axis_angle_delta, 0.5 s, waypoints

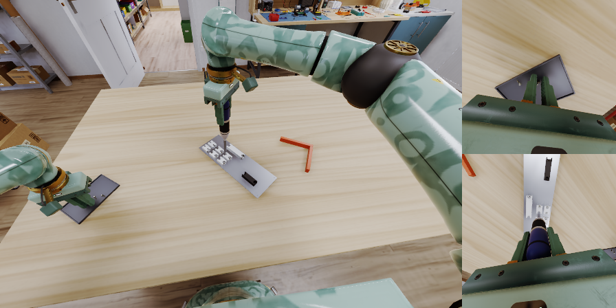R 581 -36 200, 0 0 -100, -83 55 0, 33. L 439 416 19, 0 0 -100, -26 97 0, 11. Base. Camera 180 -9 519, 62 -8 -78, -12 -99 0

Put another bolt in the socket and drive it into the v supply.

right position: 0.0 0.0 0.1; gripper: 2.3
left position: 0.0 -0.2 -0.3
base: 0.0 0.0 0.0
